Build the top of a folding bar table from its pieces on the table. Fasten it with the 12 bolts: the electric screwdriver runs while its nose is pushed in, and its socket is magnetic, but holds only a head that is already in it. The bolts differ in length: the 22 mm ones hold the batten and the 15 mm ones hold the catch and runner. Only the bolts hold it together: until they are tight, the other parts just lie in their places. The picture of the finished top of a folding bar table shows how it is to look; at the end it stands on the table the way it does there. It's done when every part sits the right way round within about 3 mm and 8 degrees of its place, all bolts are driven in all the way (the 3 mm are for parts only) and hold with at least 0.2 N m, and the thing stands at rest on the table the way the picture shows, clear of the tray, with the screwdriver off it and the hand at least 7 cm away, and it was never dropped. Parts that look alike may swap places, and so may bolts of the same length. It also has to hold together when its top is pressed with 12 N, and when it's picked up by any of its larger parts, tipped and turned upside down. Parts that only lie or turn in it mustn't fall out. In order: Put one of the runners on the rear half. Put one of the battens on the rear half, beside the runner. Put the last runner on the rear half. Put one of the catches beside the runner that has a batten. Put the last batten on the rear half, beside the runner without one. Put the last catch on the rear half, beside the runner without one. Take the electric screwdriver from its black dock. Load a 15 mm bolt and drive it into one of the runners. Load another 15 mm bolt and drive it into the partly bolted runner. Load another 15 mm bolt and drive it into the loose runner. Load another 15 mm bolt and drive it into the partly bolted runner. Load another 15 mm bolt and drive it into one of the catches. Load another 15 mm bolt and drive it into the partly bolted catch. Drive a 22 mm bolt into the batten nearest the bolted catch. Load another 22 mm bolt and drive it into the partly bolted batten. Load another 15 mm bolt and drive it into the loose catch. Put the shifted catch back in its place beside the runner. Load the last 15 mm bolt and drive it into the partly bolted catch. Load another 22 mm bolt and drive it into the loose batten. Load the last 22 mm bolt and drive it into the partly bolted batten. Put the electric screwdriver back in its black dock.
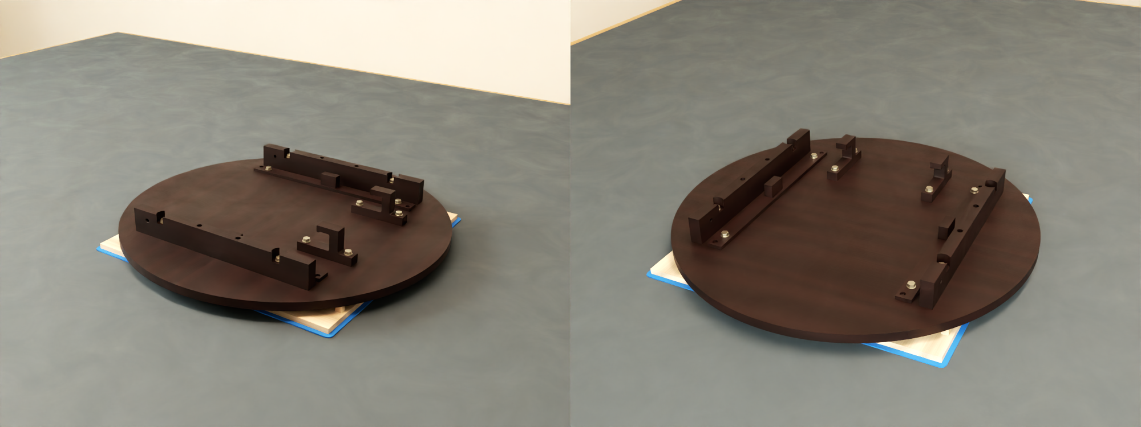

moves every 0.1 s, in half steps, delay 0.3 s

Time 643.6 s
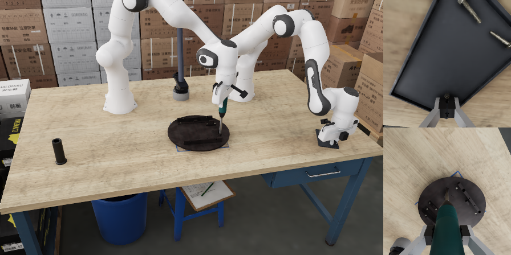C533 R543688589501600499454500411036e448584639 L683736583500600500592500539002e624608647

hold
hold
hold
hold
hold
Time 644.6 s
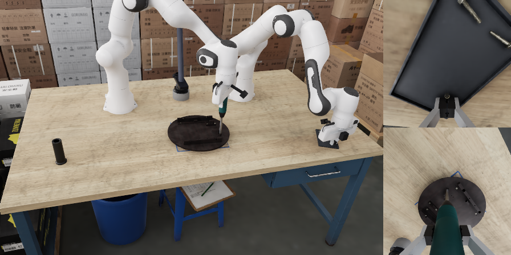C533 R543688589501600500454500411036e448584639 L683736583500600500592500539002e624608647

hold
hold
hold
hold
hold
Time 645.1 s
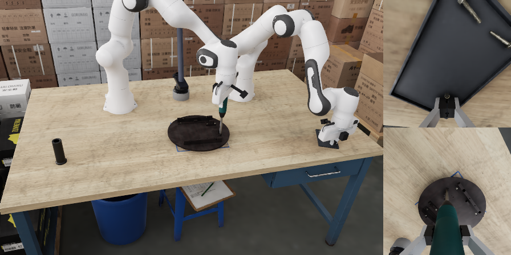C533 R543688589502600499454500411036e448584639 L683736583500600500592500539002e624608647

hold
hold
hold
hold
hold
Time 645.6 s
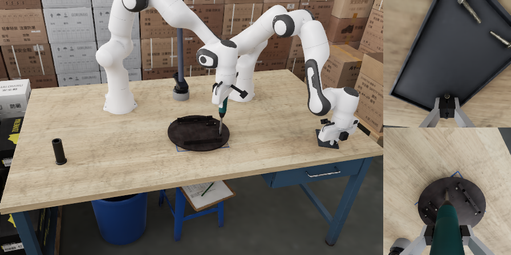C533 R542688589501600499454500411036e448584639 L683736583500600500592500539002e624608647

hold
hold
hold
hold
hold
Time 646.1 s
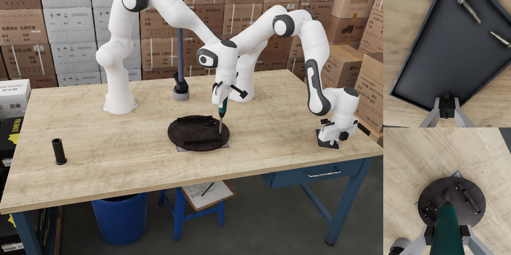C533 R543688589501600500454500411036e448584639 L683736583500600500592500539002e624608647

hold
hold
hold
hold
hold
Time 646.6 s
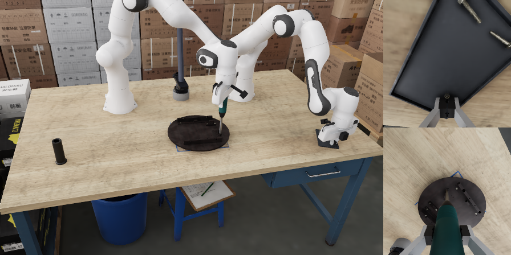C533 R543688589502600499454500411036e448584639 L683736583500600500592500539002e624608647

hold
hold
hold
hold
hold
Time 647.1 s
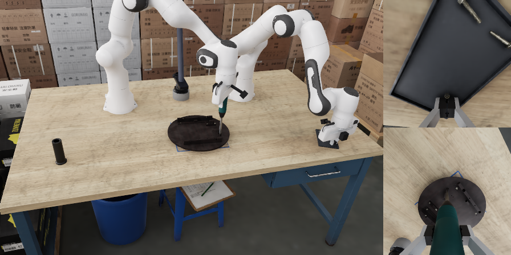C533 R543688589502600500454500411036e448584639 L683736583500600500592500539002e624608647

hold
hold
L500500500500500500514
R497508500 L500500500500500500508
R499504501
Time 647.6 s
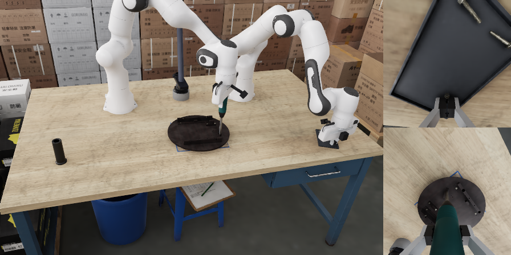C533 R542688589501600499454500411036e448584639 L683736583500600500592500539002e624608647

R500502503
R499500501
R497498500
R499496499
R500494497 L500498500
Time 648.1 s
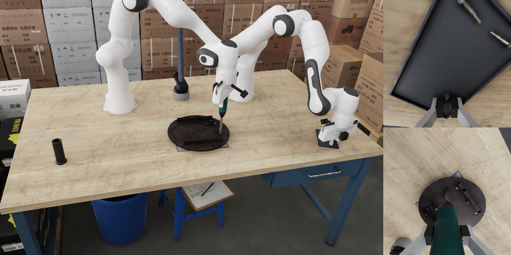C533 R543688589501600500454501411036e448584639 L683736583500600500592500539009e624608647

R501492499 L501496501
R500492500 L503492500
R500490500 L501490499
R499490499 L500486500
R500490497 L499486501
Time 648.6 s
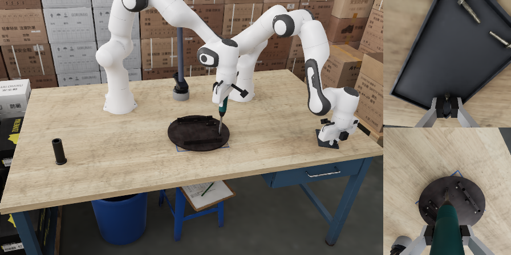C533 R543687589500600500454500411036e448584639 L683736583500600500592500539009e623608647

R500492500 L500488500
R500490500
R500490500
hold
R500498500
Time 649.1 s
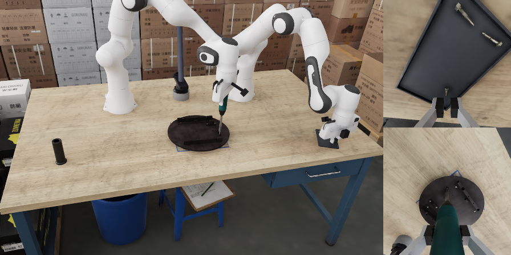C533 R542685588500600500454500411036e447583639 L683733583500600500592500539009e623606648

hold
hold
hold
hold
hold
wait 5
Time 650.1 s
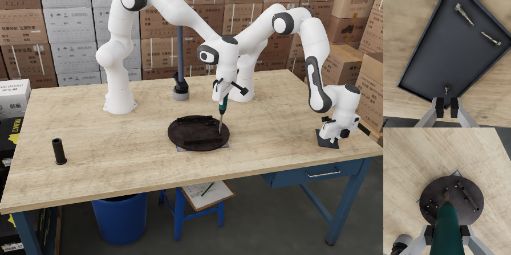C533 R542684589500600500454500411036e447583639 L683733583500600500592500539009e623606648

hold
hold
hold
hold
hold
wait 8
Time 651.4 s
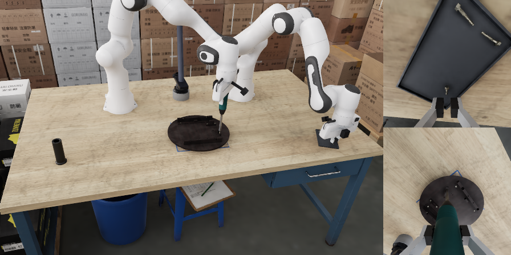C533 R542684589500600500454500411036e447583639 L683733583500600500592500539009e623606648

hold
hold
hold
hold
hold
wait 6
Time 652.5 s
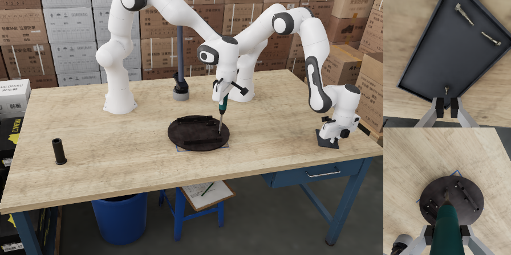C533 R542684589500600500454500411036e447583639 L683733583500600500592500539009e623606648

hold
hold
hold
hold
hold
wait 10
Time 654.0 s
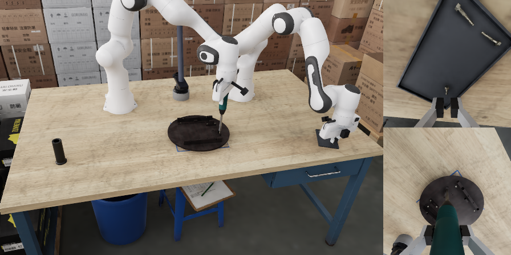C533 R542684589500600500454500411036e447583639 L683733583500600500592500539009e623606648

hold
hold
hold
hold
hold
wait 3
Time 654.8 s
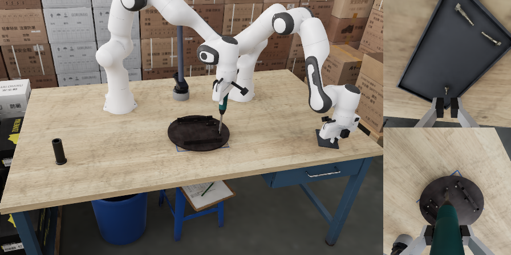C533 R542684589500600500454500411036e447583639 L683733583500600500592500539009e623606648

hold
hold
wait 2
R500482500 L499490501500504497500
R500462500 L496478501500508494500
R494442497501500499500 L479464501499520490500
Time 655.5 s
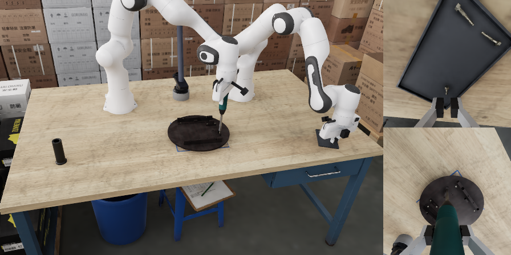C533 R542684589500600500454500411036e447583639 L683733583500600500592500539009e623606648

R486436491504498499500 L459462506498532486513
R465446475506498497500 L432464509499544482500
R442464461507498496500 L410472515502550479500
R421488448507498496500 L392480513505552479500
R411500441507496496500 L386486516506552480500
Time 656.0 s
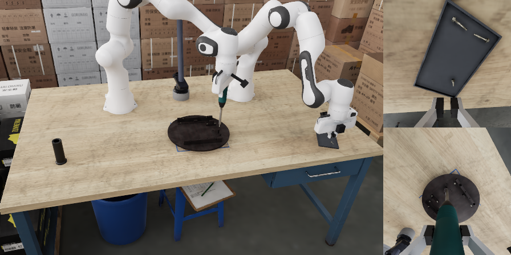C533 R540673587501600502455502411036e442581640 L677725584508600498597492522015e618600651

R407510439506498497500 L385492515510552482500
R409512440504500499500 L388494512512552483500
R410514445503500500500 L389496511512554486500
R407516445 L389496513515554489500
R404514445500500500500 L392494511516554491500
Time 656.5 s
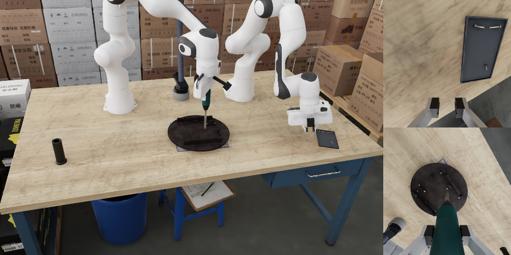C533 R519672573505600508458509410036e431577640 L649721588525597495593475474022e601589655

R403512446 L394490506517552492500
R400508446499500501500 L392490505519552494500
R399502444497502503500 L388492506520554495500
R397498443494502503500 L384494505520554498500
R397494440494504503500 L380496503520554501500
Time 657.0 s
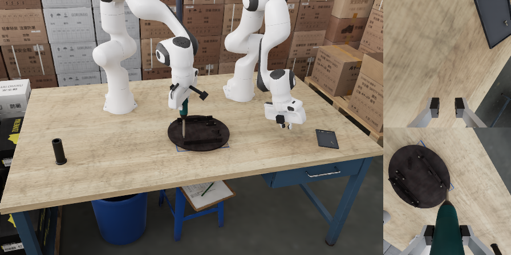C533 R494676559505600509458510410036e424575639 L621719591532595493567473431022e588583660

R401490442494504503500 L380492500520554503500
R408488449494504505500 L384488502518556505500
R425486461494502505500 L388486503518556508500
R447488473496502504500 L387486505518556508500
R468492483496502501500 L387490505517554512500
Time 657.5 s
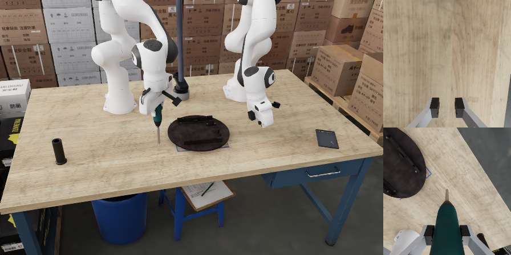C533 R468675544503600504456505410036e417574639 L590717592530595494523487404022e582580665

R486496491496502501500 L387492502515556513500
L390492496515556516500
R500498500 L387492493512558519500
L397504495511556520500
L412520497509554522500
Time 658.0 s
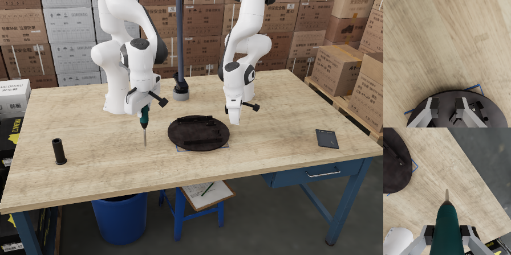C533 R457673538501600500454500411036e414574639 L560714593519598496472502404022e577579668

L446534498506540519500e488520464
L477538499501524513500
L497534500500512506500
L501522499
L501510499
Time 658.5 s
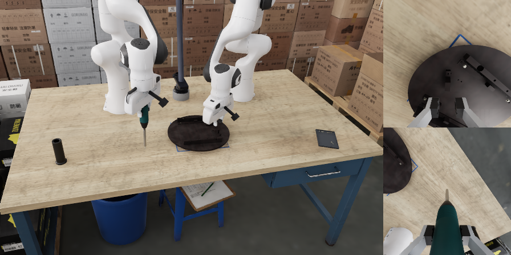C533 R457673539500600500454500411036e414574639 L539718592502600500433501426022e573582663

hold
hold
hold
hold
hold
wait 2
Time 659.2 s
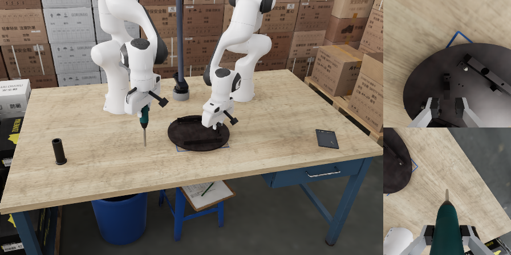C533 R457673539500600500454500411036e414574639 L539722592500600500430500428022e572585659

hold
hold
hold
hold
hold
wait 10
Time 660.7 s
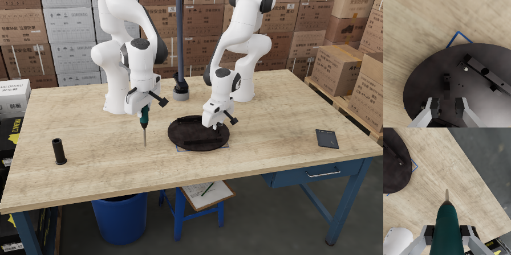C533 R457673539500600500454500411036e414574639 L539722592500600500430500428022e572585659

hold
hold
hold
hold
hold
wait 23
